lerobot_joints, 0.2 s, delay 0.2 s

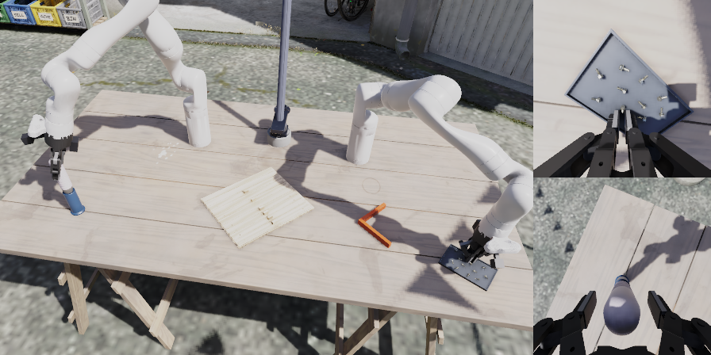R joints -12 29 23 94 1 43 142, 516 -636 201, 13 -31 -94, -92 -39 0, 70. L joints -17 60 39 73 -35 64 50, 517 670 29, -9 -2 -100, 16 -99 0, 8. Camera 1323 159 1017, -72 -12 -68, -16 99 0
{"right_j1.pos": -11.7, "right_j2.pos": 28.8, "right_j3.pos": 22.8, "right_j4.pos": 94.4, "right_j5.pos": 1.4, "right_j6.pos": 42.5, "right_j7.pos": 142.1, "right_grip.pos": 82, "left_j1.pos": -16.6, "left_j2.pos": 59.6, "left_j3.pos": 39.4, "left_j4.pos": 73.3, "left_j5.pos": -34.6, "left_j6.pos": 63.7, "left_j7.pos": 49.7, "left_grip.pos": 9}

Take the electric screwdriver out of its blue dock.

{"right_j1.pos": -11.7, "right_j2.pos": 28.8, "right_j3.pos": 22.8, "right_j4.pos": 94.4, "right_j5.pos": 1.5, "right_j6.pos": 42.7, "right_j7.pos": 142.1, "right_grip.pos": 14, "left_j1.pos": -16.6, "left_j2.pos": 59.8, "left_j3.pos": 39.3, "left_j4.pos": 73.3, "left_j5.pos": -34.6, "left_j6.pos": 63.6, "left_j7.pos": 49.7, "left_grip.pos": 10}
